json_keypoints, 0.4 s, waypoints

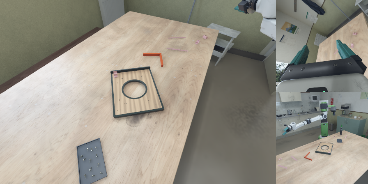R 977 -597 356, 93 -32 -18, -33 -55 -76, 94. Base. Head -25 52. Camera 511 163 547, 56 -26 -79, -42 -91 0
{"arm": {"points": [865.5, -559.0, 377.5, 996.3, -565.5, 399.8, 958.3, -628.6, 312.8]}, "base": [0.0, 0.0, 0.000], "head": [-0.438, 0.907]}

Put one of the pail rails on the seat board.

{"arm": {"points": [848.8, -549.6, 385.6, 977.3, -515.6, 385.0, 947.6, -596.3, 310.1]}}
